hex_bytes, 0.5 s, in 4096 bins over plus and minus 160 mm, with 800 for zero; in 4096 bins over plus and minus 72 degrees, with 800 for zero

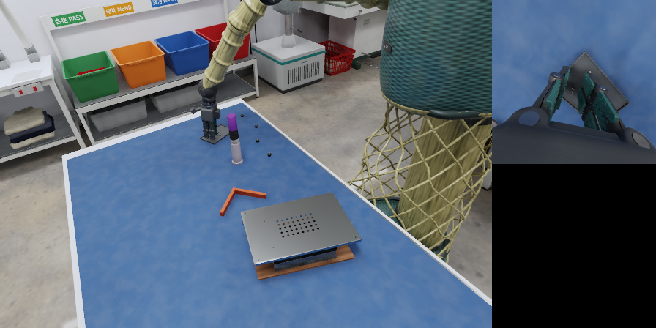R -242 794 1272, -12 99 2, 18 0 98, 26. Base. Camera 831, -6 61 79, 100 9 0

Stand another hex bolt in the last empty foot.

83B82A8577FD7FF81DE24800800800
